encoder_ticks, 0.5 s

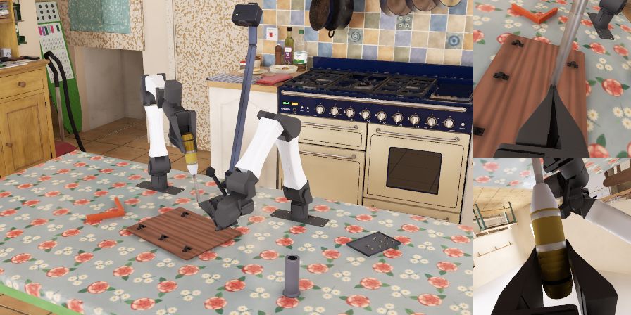R joints 49 -11 104 17 85 3, 332 36 1047, 55 76 -34, -79 61 8, 36. L joints 10 19 115 49 28 86, 340 79 873, -18 -86 -47, -98 20 0, 0. Camera 1764 1012 1600, -83 -47 -32, -49 87 -1
2601,1924,3230,2240,3011,2084,36,2159,2262,3359,2610,2367,3029,0

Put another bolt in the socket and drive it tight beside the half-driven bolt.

2601,1924,3230,2240,3011,2084,26,2159,2262,3359,2610,2367,3029,10
